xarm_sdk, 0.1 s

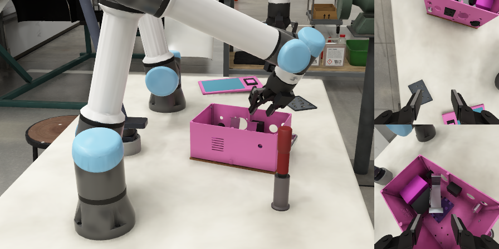R 436 -26 169, -42 37 -83, 86 46 -23, 52. L 480 330 281, 0 0 -100, -100 0 0, 52. Camera 427 -1422 690, -14 91 -38, 99 15 -2
right.set_servo_cartesian([435.6, -25.9, 168.9, -164.5, -30.5, 110.3])
right.set_gripper_position(517)
left.set_servo_cartesian([480.1, 330.3, 280.7, -179.9, 0.0, -90.0])
left.set_gripper_position(519)

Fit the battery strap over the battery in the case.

right.set_servo_cartesian([426.8, -18.9, 154.3, -164.3, -31.5, 110.2])
left.set_servo_cartesian([480.1, 330.2, 280.7, -179.9, 0.0, -90.0])
